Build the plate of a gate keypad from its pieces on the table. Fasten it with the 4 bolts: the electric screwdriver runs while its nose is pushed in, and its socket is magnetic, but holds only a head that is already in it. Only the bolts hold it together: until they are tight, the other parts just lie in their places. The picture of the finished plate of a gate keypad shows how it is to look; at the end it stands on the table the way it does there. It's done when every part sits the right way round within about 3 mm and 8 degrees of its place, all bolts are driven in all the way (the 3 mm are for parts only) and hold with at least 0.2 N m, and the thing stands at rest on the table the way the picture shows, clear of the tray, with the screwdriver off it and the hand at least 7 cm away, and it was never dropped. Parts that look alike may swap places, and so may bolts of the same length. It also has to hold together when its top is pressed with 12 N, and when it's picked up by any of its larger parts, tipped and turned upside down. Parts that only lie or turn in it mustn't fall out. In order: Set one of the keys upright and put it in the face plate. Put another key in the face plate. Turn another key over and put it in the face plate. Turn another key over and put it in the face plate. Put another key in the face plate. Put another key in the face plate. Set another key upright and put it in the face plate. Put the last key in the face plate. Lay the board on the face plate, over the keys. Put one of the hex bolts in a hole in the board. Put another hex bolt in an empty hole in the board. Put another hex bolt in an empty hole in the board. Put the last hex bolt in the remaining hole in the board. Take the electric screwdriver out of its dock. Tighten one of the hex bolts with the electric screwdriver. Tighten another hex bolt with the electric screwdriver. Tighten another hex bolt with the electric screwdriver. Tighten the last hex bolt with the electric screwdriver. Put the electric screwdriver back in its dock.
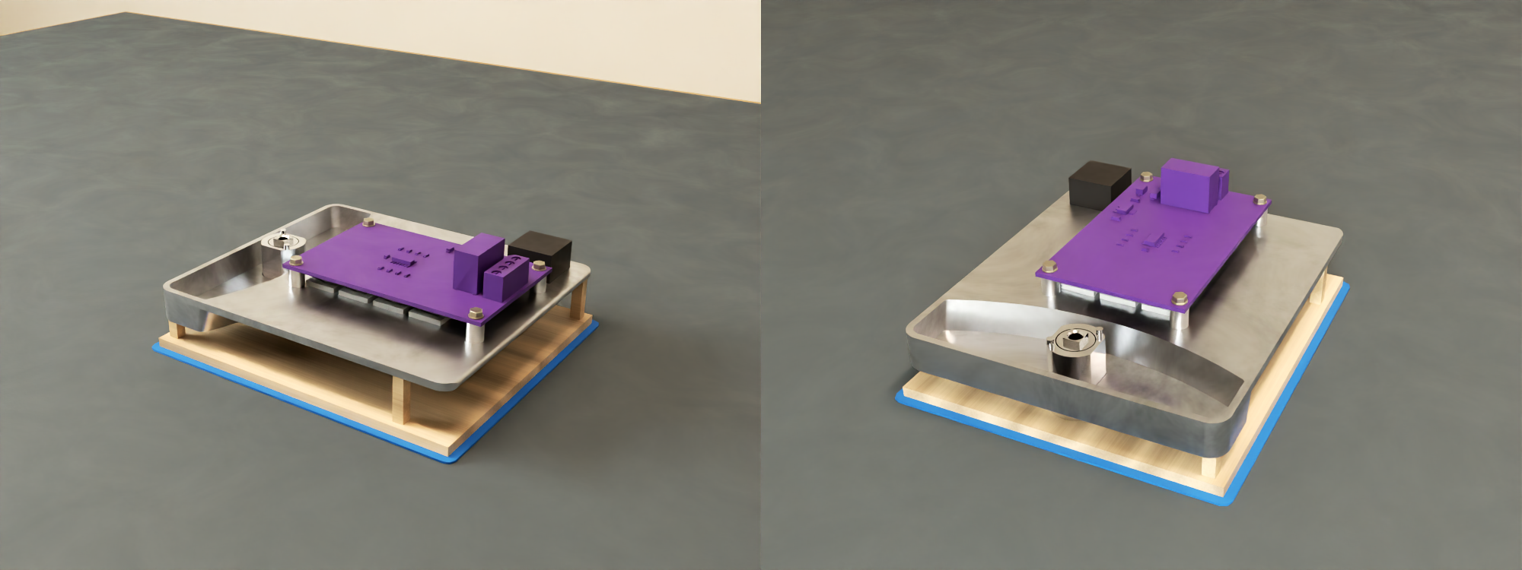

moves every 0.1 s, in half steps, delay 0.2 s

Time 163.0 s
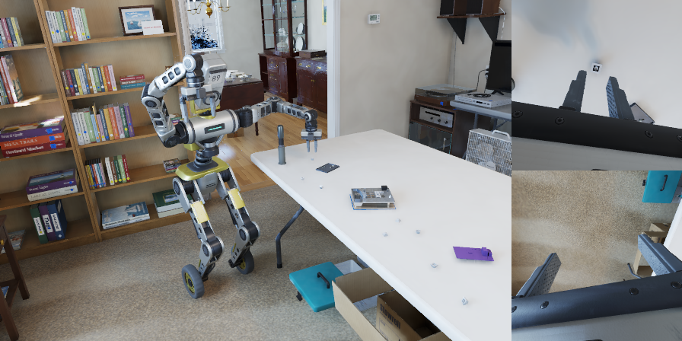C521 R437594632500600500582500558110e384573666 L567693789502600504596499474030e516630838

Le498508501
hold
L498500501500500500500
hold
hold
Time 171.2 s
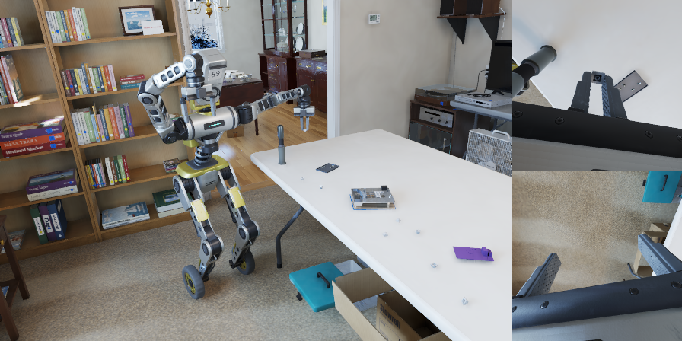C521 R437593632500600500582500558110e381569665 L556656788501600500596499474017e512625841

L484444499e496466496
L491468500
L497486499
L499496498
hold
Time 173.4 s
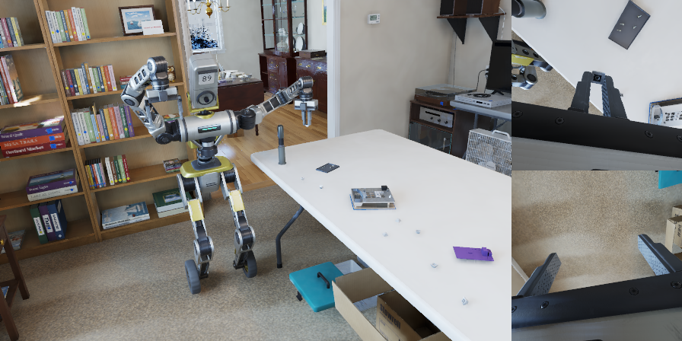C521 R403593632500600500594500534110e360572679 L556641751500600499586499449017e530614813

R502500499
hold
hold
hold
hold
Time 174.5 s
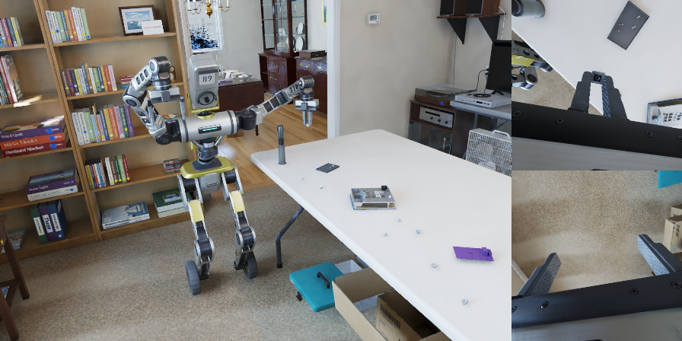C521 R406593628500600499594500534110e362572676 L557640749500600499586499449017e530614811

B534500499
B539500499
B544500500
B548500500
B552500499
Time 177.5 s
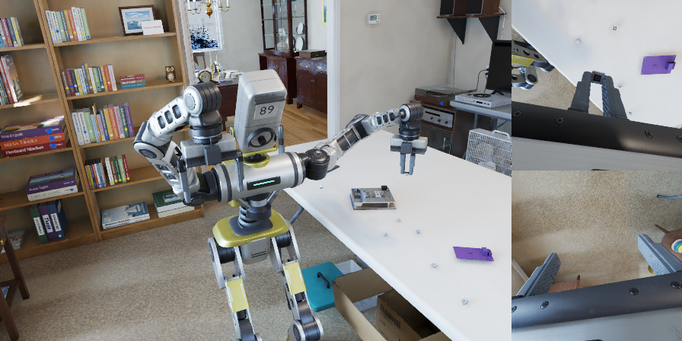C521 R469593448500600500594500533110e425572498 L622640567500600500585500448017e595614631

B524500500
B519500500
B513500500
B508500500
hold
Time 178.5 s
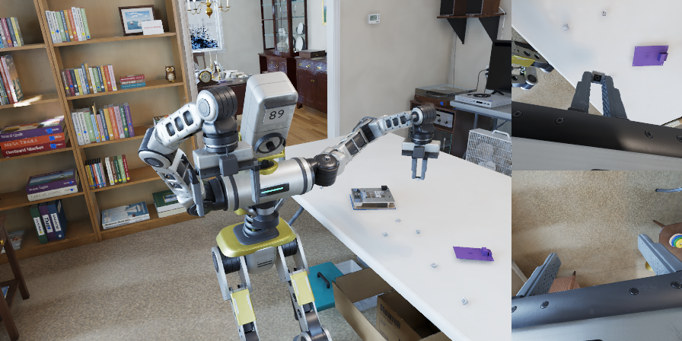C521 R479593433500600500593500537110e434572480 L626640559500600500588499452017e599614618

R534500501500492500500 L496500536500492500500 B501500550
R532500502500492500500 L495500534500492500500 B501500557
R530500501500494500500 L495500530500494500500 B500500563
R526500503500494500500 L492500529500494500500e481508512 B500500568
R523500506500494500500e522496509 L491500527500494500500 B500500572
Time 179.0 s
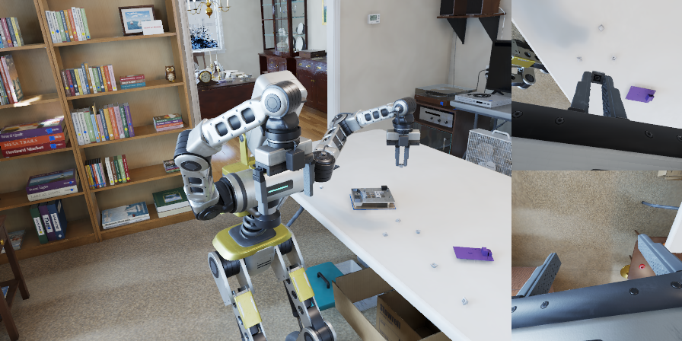C521 R512593434500600500580500560110e456573471 L622640593501600499597499476017e579614639

R521500505499496498500 L492500520 B500500576
R516500505499496498500 L493500517501496502500 B500500579
R512500505 L493498513 B500500580
R506500504498498501500 L495500507500498500500 B500500580
B500500579
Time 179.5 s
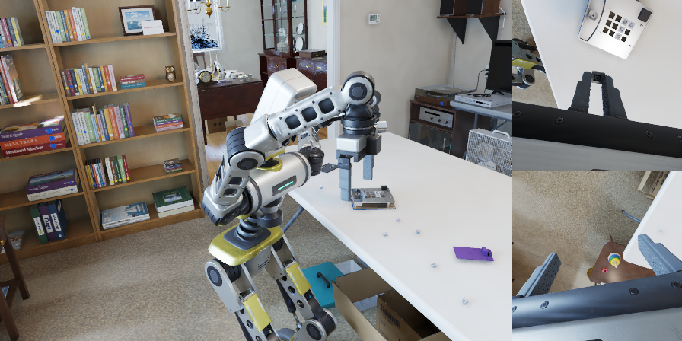C521 R551593447501600500556500583110e487573467 L603641634500600500600500509017e547615662

R498500501500500500500 L502500499 B500500576
R496500497 L504498496 B500500573
R494500492500502500500 L508498494500502500500 B500500569
R490500489500504500500 L511500490500504500500 B500500564
R487500487500506500500 L514500488500504500500 B500500558
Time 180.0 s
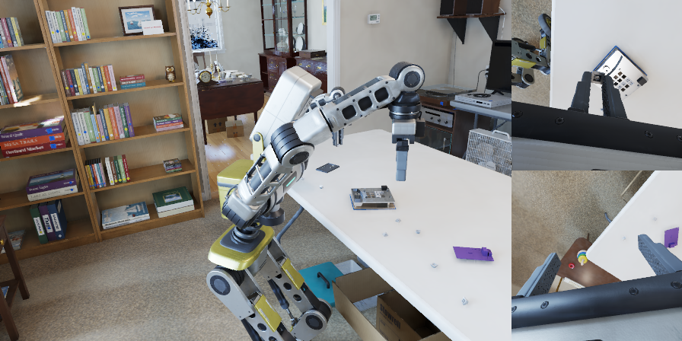C521 R580593469500600500529500596110e515573470 L576640663500600500593500538017e514615673

R486500485 L520500486502504499500 B500500551
R484500481502506499500 L524500486500506500500 B500500543
R484500477502508499500 L526500485500508500500 B500500535
R482500473500506500500 L527500482500508500500 B500500526
R480500474500506500500 L530500480500508500500 B500500517
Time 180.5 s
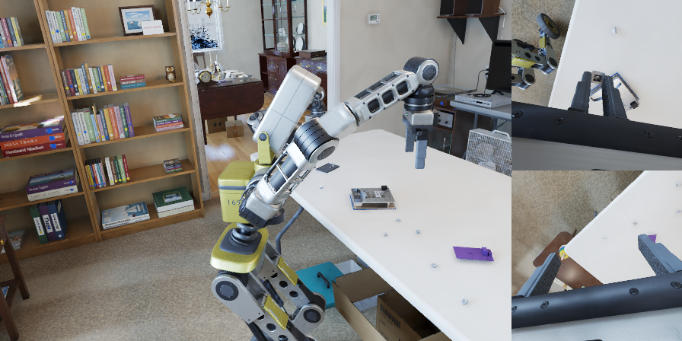C521 R593593484500600500515500599110e529572472 L559641674501600500586500551017e493614677

R479500472500508500500 L533500481500508500500
R479500472500508500500 L531500482500506500500
R482500478500506500500 L526500485500506500500
R488500486500504500500 L515500490
L507500496500502500500
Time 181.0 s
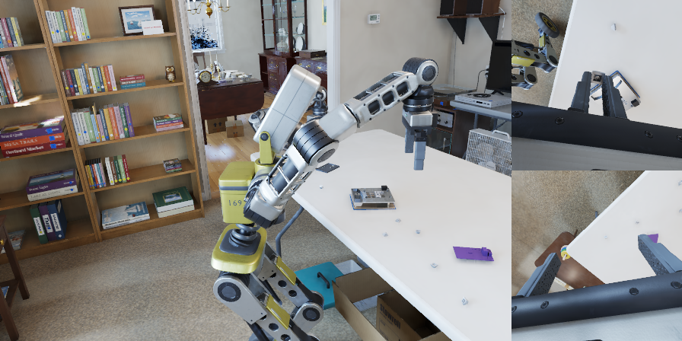C521 R590593481501600500517500598110e528572468 L562641672500600500587500549017e495614679

hold
hold
R500500500
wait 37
R500494500 L500494500
R500480500e500480500 L500480500e500480500
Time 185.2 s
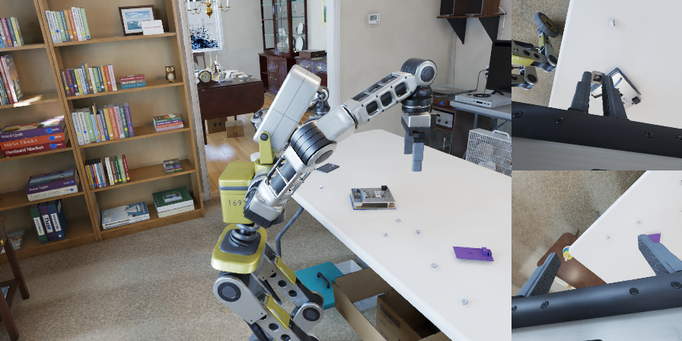C521 R589593479501600500519500598110e527572466 L564640671501600500588500547017e498614680

R500464500e499462498 L500464500e500462500
R500454500e498450496 L500454500e498450501
R500452500e499450498 L500452500e498450501
R500456500e499452498 L500456500e498452501
R500466500e498462496 L500466500e498464501
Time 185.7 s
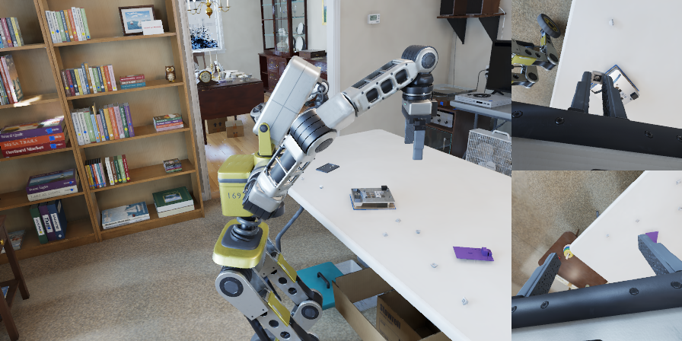C521 R589585479501600500519500598110e527565467 L564632671501600500588500547017e498607680

R500482500 L500482500
hold
hold
hold
hold
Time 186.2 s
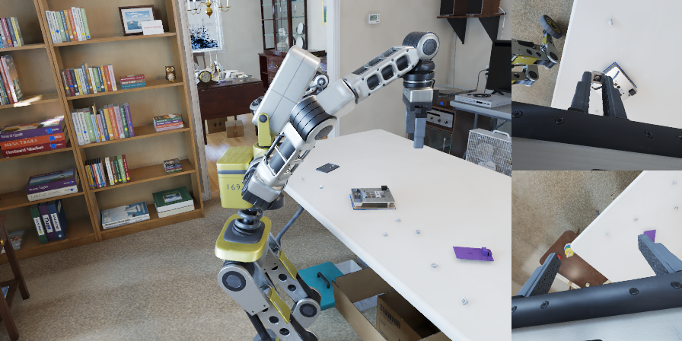C521 R589579479501600500519500598110e527558466 L564626671501600500588500547017e498599680

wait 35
L500502500
R500510500 L500510500
R500526500e499524498 L500526500e500524500
R500542500e501544502 L500542500e503546501
R500550500e502556504 L500550500e503554501
R500548500e500554504 L500548500e502550499
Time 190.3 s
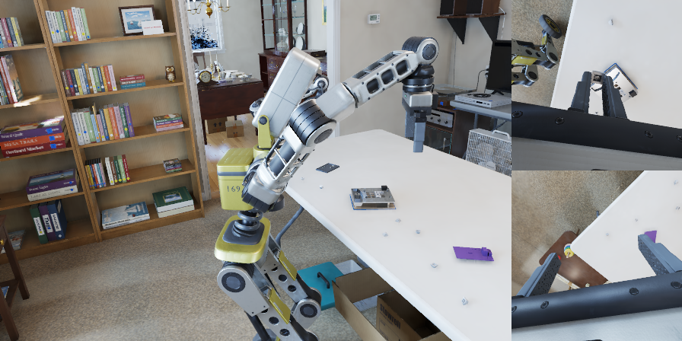C521 R589583479500600500519500598110e526560466 L564630671501600500588500547017e497601680

R500542500e501546506 L500540500e502542499
R500528500e502534508 L500526500e502528499
hold
hold
hold
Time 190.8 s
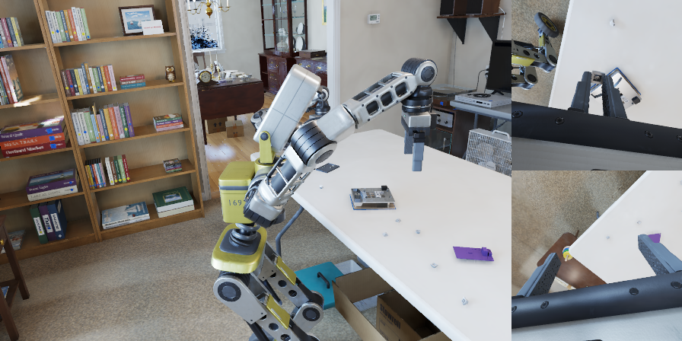C521 R589594479500600500519500598110e527572466 L564640671501600500588500547017e498613680

hold
hold
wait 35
R500492500e500492500 L500492500
R500476500e500476500 L500478500e500478500
R500462500e500460500 L500462500e500462500
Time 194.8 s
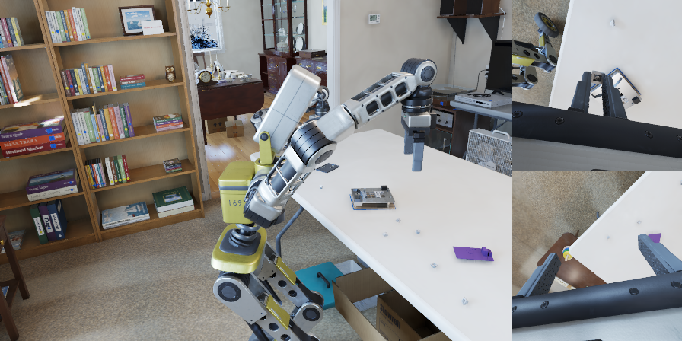C521 R589593479500600500519500598110e527572466 L564640671501600500588500547017e498613680

R500454500e499452498 L500454500e500452500
R500452500e499450498 L500452500e500448500
R500456500e499454498 L500456500e498454501
R500468500e500464496 L500468500e498468501
R500486500 L500486500
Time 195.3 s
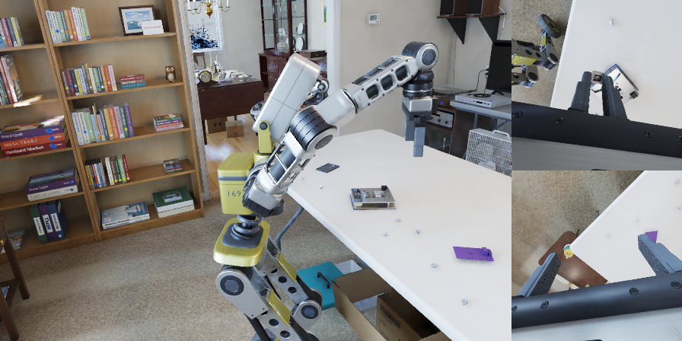C521 R589583479501600500519500598110e527562467 L564630671500600500588500547017e498603680

hold
hold
hold
hold
hold
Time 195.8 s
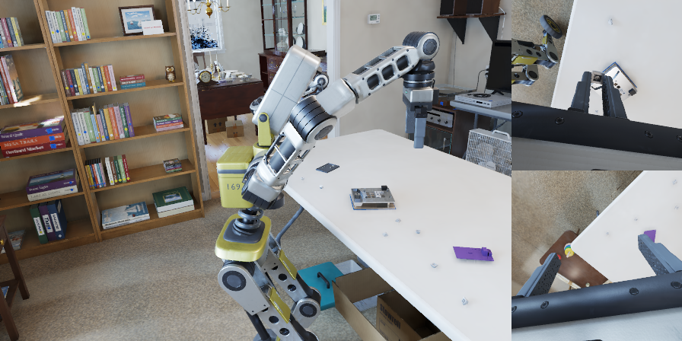C521 R589579479501600500519500598110e527558466 L564626671501600500588500547017e498599680

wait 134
L502502499500504500500
L504504498500510500500e499492498
L509510496500524500500e497482495
L513514491500540500500e499476494
L519520488500556500500e500468491
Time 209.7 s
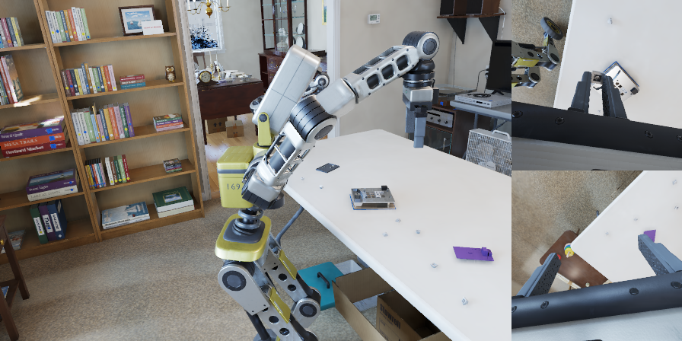C521 R589579479501600500519500598110e527557466 L564626671500600500591500542017e498599680

L522526487502568499500e504462489
L522528487501574497500
L522526487499574498500
L524526486500574500500
L524526486500576500500
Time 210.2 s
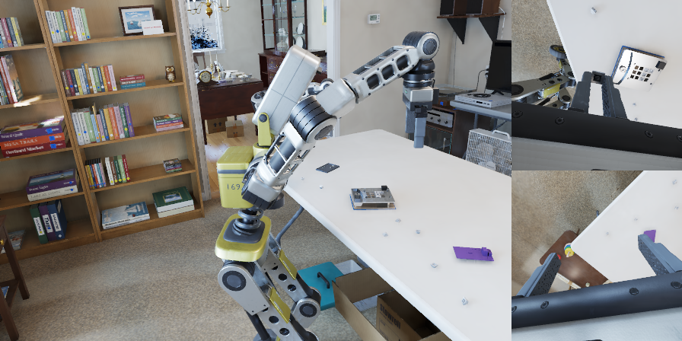C521 R589579479501600500519500598110e527557466 L570633668501600500599499484017e499592678

L523526484500576500500
L521526485502574499500
L521526485502574499500
L521526485500576500500
L523528484500576500500
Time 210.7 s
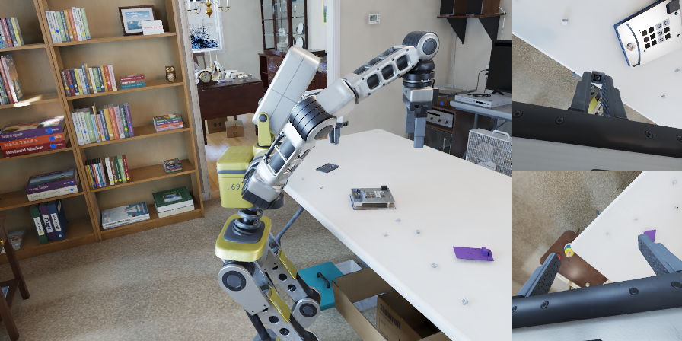C521 R589579479501600500519500598110e527557466 L576640663501600500564500423017e506597681

L523528484500574500500
L521526485500574500500
L522528487500576500500
L522528487500576500500
L523528488500574500500
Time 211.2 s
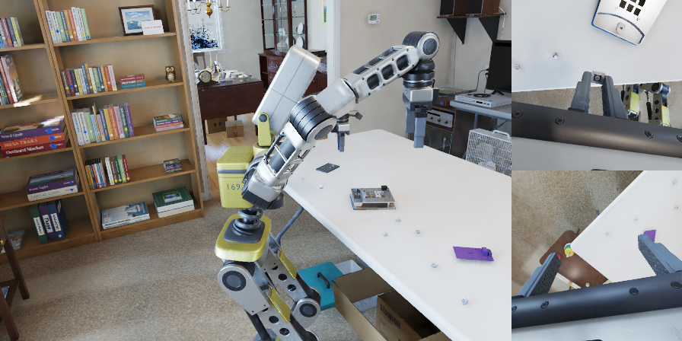C521 R589579479501600500519500598110e527557466 L582648659500600500497500400017e514602683

L522526487499574498500
L521526485499576498500
L521526485502576499500
L521526483502576499500
L522526482500574500500
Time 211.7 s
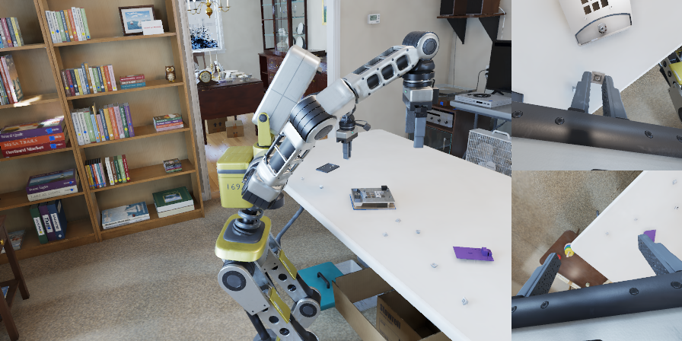C521 R589579479501600500519500598110e527557466 L588655655501600500432501427017e521605683

L523526484500574500500
L523526484500576500500
L521526485500576500500
L522526487500574500500
L524526486500574500500
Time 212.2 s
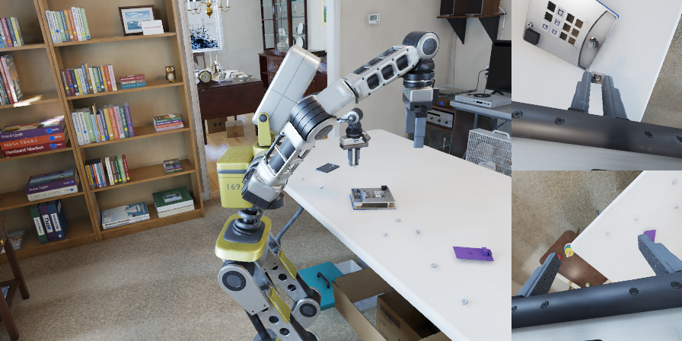C521 R589579479501600500519500598110e527557466 L595663651501600500401501490017e529611682

L524528486502576499500
L524528486502576499500
L522528487500576500500
L522528487501576502500
L521526487501574502500
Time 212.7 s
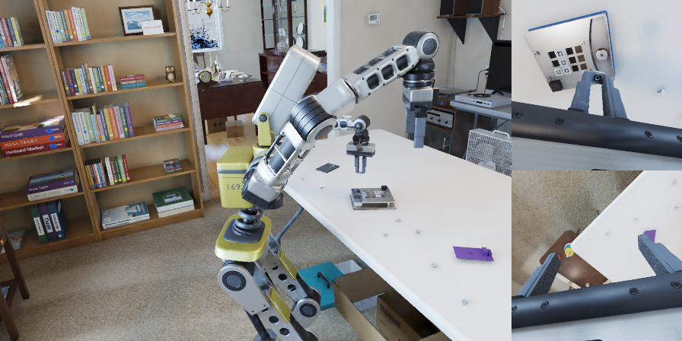C521 R589579479501600500519500598110e527557466 L601670647501600500418500558017e536617681

L521526487500574500500e522512491
L522526487500574500500
L522526487500574500500
L518534487500564500500
L514538488500548500500
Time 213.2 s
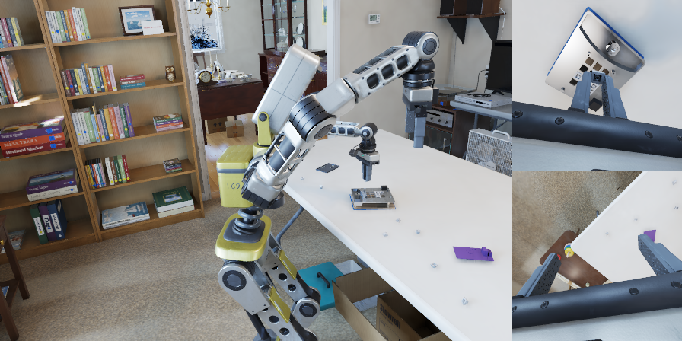C521 R589579479501600500519500598110e526557466 L607678643500600500476500597017e543622678

L510540493500532500500
L507542496499516498500
L502536499
L500524500502502499500
L500512500
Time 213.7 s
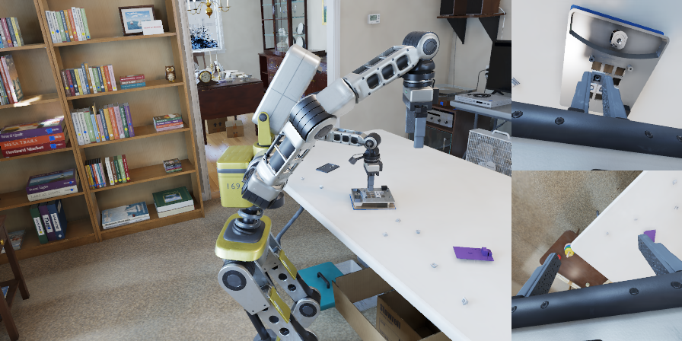C521 R589579479501600500519500598110e526557466 L610689641500600500509500600017e547627675

L500504500500500500500
hold
L500500500
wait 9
L500502500
L500508500
L497516499500502500500
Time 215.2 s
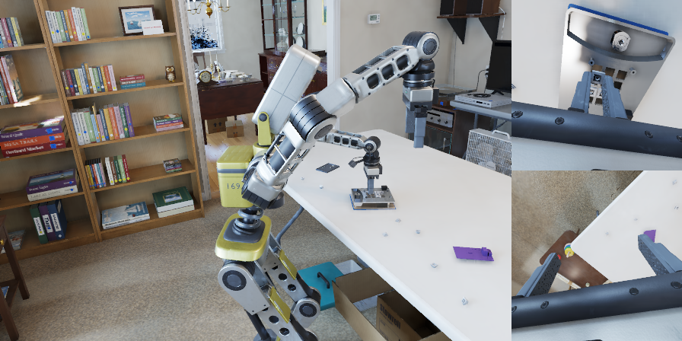C521 R589579479501600500519500598110e526557466 L610691641500600501510499600017e547628675

L499520498
L500522500501502502500
L500518500
L500512500500500500500
hold
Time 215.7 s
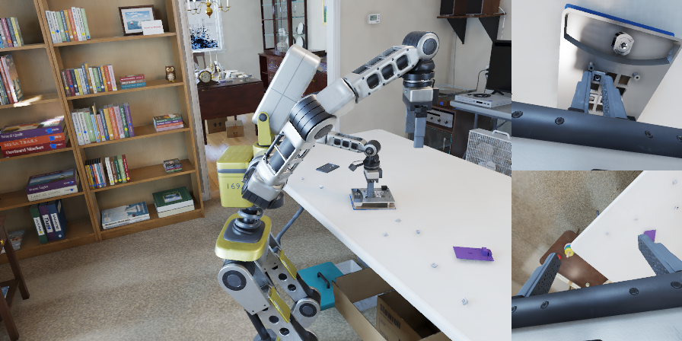C521 R589579479501600500519500598110e526557466 L610696641499600501511499599017e548629675

hold
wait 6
L500502500500500500514
L500502500500500500504
hold
hold
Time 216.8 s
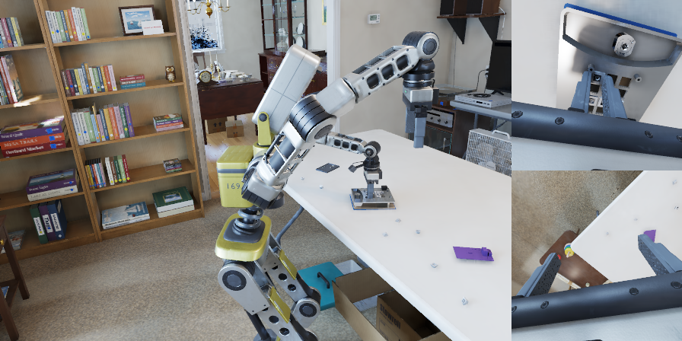C521 R589579479501600500519500598110e526557466 L610696641500600501511499599030e548629675

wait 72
L500496500
L503488501
L503474501500498500500
L499462503498494501500
L493458508496484502500
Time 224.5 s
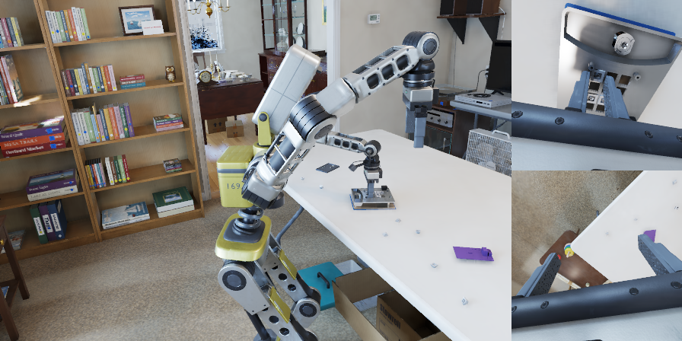C521 R589579479501600500519500598110e526557466 L610695641500600501511499599021e548629675

L488462513496470502500
L482476518496454504509
L477492525493438508500
L472502530491428509500
L472504530492424511500
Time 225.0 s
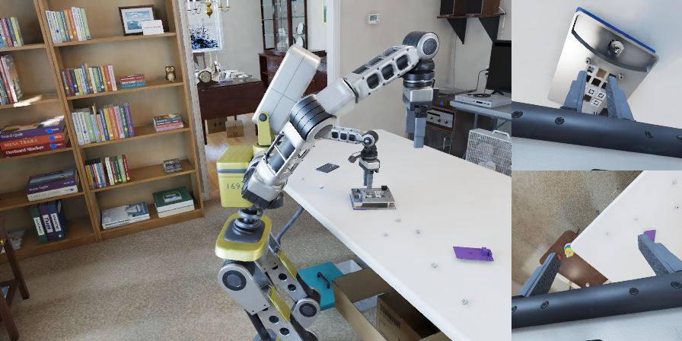C521 R589579479501600500519500598110e526557466 L607686644497600497482503598030e545625677

L472504530493424513500
L470504530494426514500
L470504530495426516500
L470504529496426518500
L470502529498426519500
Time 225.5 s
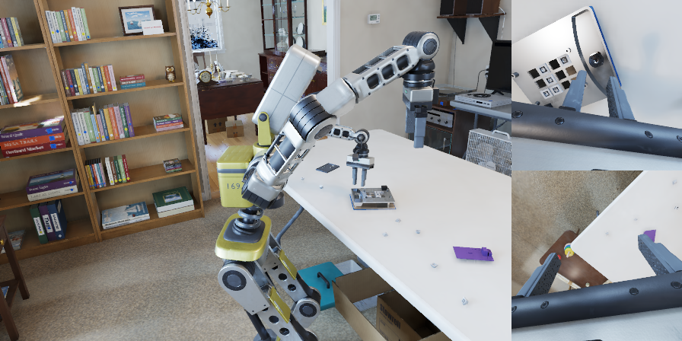C521 R589579479501600500519500598110e526557466 L599687653492599486422502562030e537618681

L470500530499426521500
L475500530498428523500
L475502530499428525500
L474504529501428524500e486494503
L472504530502428526500
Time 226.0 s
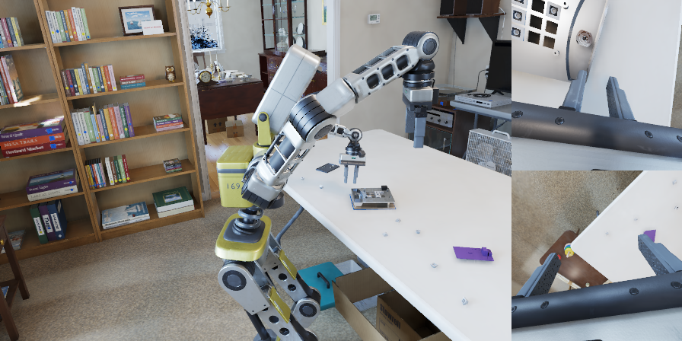C521 R589579479501600500519500598110e526557466 L592687661486596476401485496030e531613682

L472502530503430528500
L472502530504430530500
L470504530504430531500
L471504532504432531500
L471504532505432533500
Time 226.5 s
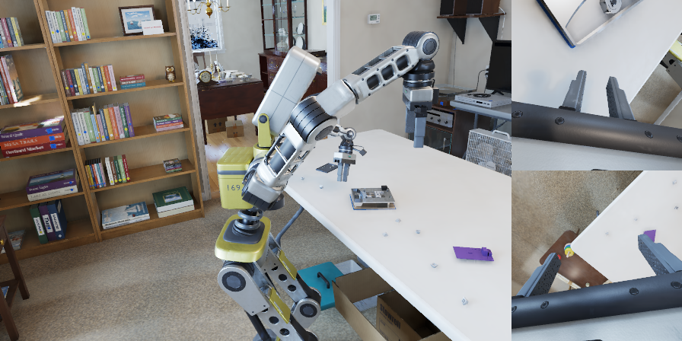C521 R589579479501600500519500598110e527558467 L584688669481592467433463436030e528610682

L473504531506432535500
L473502531507434537500
L473502531507434537500
L470504530508436538500
L470504529509436540500
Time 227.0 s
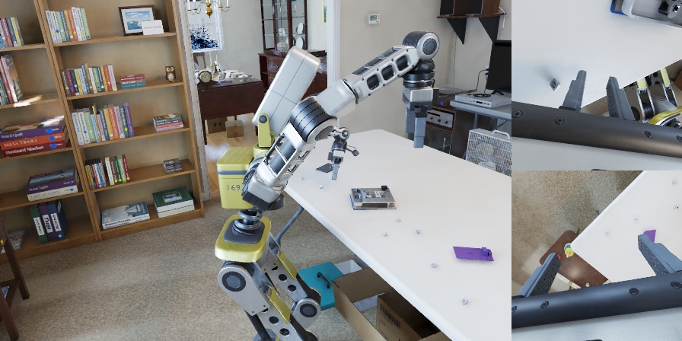C521 R589579479501600500519500598110e527558467 L576689678476587458499456410030e528609682

L471504528510438542500
L472502530511438544500
L475504530511442544500
L477510530512446541500
L482516522510456533500
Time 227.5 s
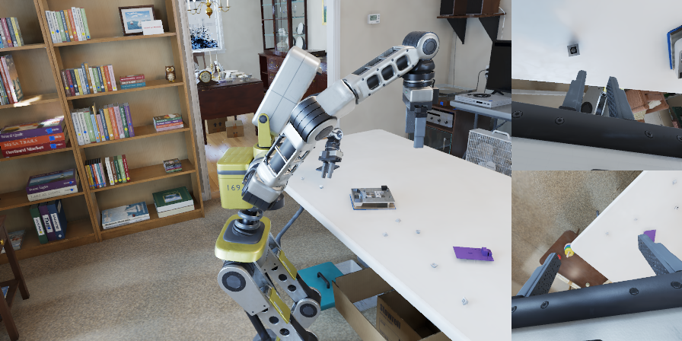C521 R589579479501600500519500598110e527558467 L568690686471581449565477427030e529611682

L485520514506470526500
L491522509504482516500
L496518504
L498512501
hold
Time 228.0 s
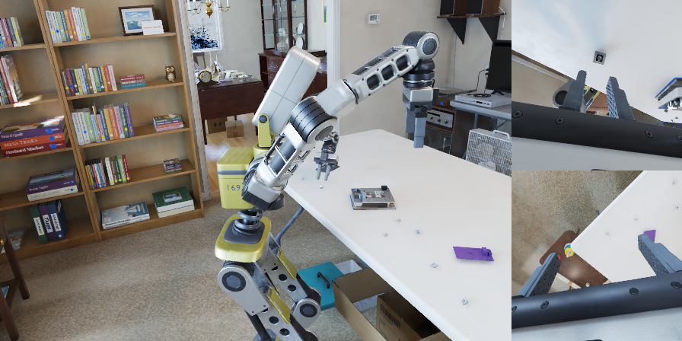C521 R589579479501600500519500598110e527558467 L565695691468577444587500451030e532617682

hold
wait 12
L500508500500502500500
L500520500500506500500
L501530502500508500500
L503532501500508500500
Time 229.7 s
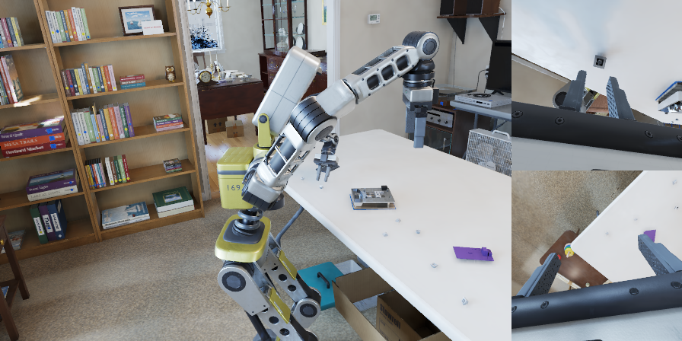C521 R589579479501600500519500598110e527558467 L564696691468577445586500450030e533619682

L502526499500506500500
L502516499
L501508502
hold
L500500500
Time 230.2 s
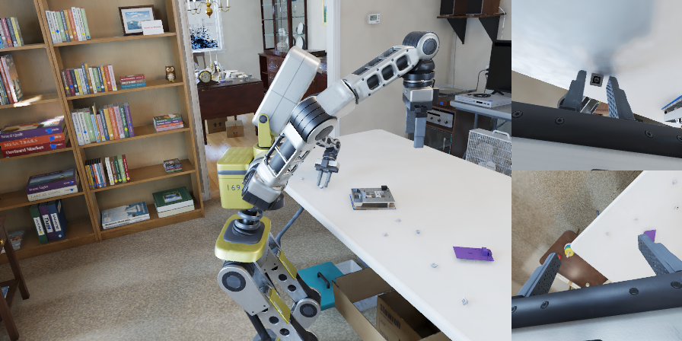C521 R589579479501600500519500598110e527558467 L565703691465577446583500445030e536625680

L500500500500500500484
hold
L500500500
hold
L500500500500500500496
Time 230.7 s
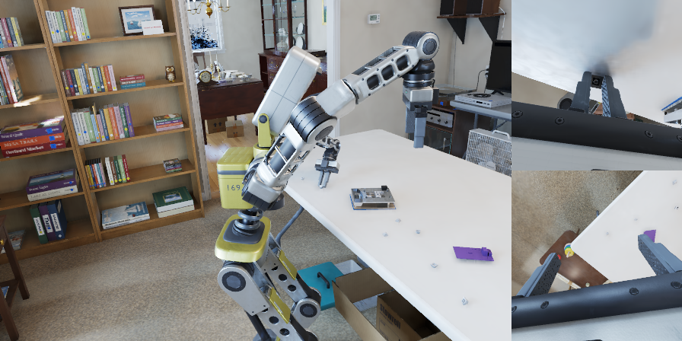C521 R589579479501600500519500598110e527558467 L565703691465577446583500445017e536626680

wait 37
L500498500
L500492500
L501480502
L502464499
L504452496498504496500
L511450490496510491500
L517456485491520482500
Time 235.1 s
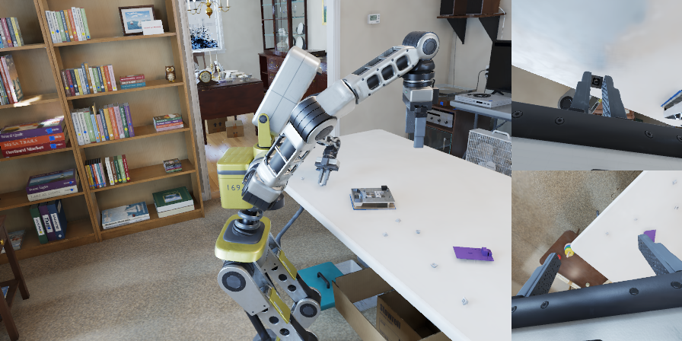C521 R589579479501600500519500598110e527558467 L565699691465577447583500445017e535622681

L525470474486534471500
L532484466483544462500
L538494461483550457500
L542496459481554453500
L543496456481556453500
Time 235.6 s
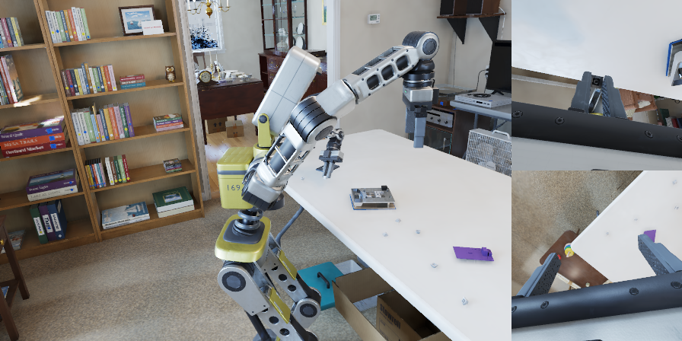C521 R589579479501600500519500598110e527558467 L570689685468579447565477427017e531615682

L542496454483556453500
L540496455486556453500
L541496457486556453500
L542498459487558455500
L540500460488558454500
